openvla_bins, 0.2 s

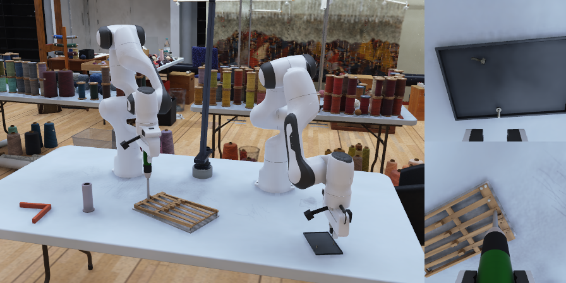R -263 67 1788, -2 95 30, -43 -28 86, 32. L 425 317 1538, -2 96 30, -2 -30 96, 22. Camera 808, 2 -95 -30

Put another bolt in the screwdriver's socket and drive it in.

127 128 128 128 128 128 1 128 128 128 128 128 128 69
